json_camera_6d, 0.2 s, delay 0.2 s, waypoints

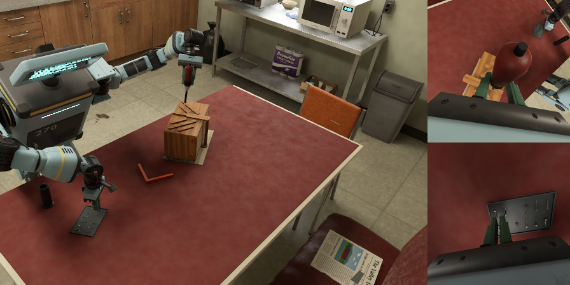R -476 259 1509, -9 80 59, -11 58 -81, 6. L -121 -281 1722, -13 99 4, -99 -12 -9, 33. Base. Camera 1174, 8 -80 -59
{"right": {"position": [-0.476, 0.259, 1.509], "rotation": [0.990, 0.137, -0.037, -0.111, 0.578, -0.809], "gripper": 0.006}, "left": {"position": [-0.121, -0.281, 1.722], "rotation": [0.087, 0.053, -0.995, -0.988, -0.124, -0.093], "gripper": 0.033}, "base": [0.000, 0.000, 0.000]}

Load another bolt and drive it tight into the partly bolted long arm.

{"right": {"position": [-0.476, 0.259, 1.509], "rotation": [0.991, 0.129, -0.046, -0.112, 0.569, -0.815], "gripper": 0.008}, "left": {"position": [-0.134, -0.337, 1.798], "rotation": [0.111, -0.055, -0.992, -0.990, -0.091, -0.105], "gripper": 0.023}, "base": [-0.001, 0.000, 0.000]}
